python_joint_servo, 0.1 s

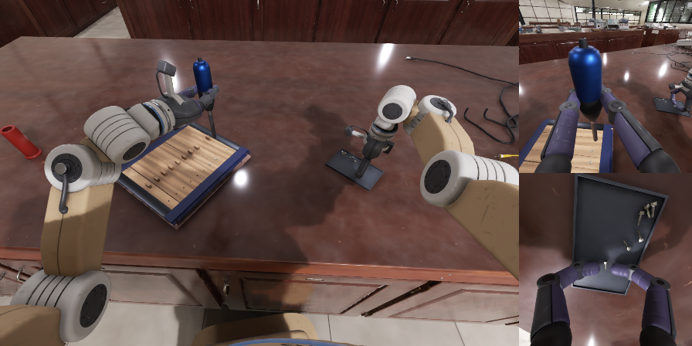R joints 57 14 17 36 -68 -96 89, 511 -381 5, 0 1 -100, 74 -67 -1, 14, tips 0 -16 130, 0 15 131. L joints 35 -2 -12 100 -40 -44 124, 583 21 265, 77 -61 -18, -61 -79 6, 13, tips 0 -9 150, 0 -39 157. Torso joints 441. Base. Head -8 50. Camera 104 -12 545, 63 -9 -77, -14 -99 0
right.servo_j([1.000, 0.253, 0.301, 0.630, -1.184, -1.677, 1.546])
right.gripper.move(0.014)
right.move_thumb(0.000, -0.016, 0.130)
right.move_index(0.000, 0.015, 0.131)
left.servo_j([0.611, -0.041, -0.208, 1.748, -0.707, -0.774, 2.157])
left.gripper.move(0.013)
left.move_thumb(0.000, -0.009, 0.150)
left.move_index(0.000, -0.039, 0.157)
torso.move(0.441)
base.move(0.000, 0.000, 0.000)
head.move(-0.138, 0.874)

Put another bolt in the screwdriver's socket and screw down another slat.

right.servo_j([0.993, 0.254, 0.295, 0.635, -1.180, -1.668, 1.544])
left.servo_j([0.612, -0.040, -0.209, 1.749, -0.708, -0.776, 2.158])
left.gripper.move(0.000)
left.move_thumb(0.004, -0.058, 0.109)
left.move_index(-0.004, 0.026, 0.139)
head.move(-0.137, 0.874)
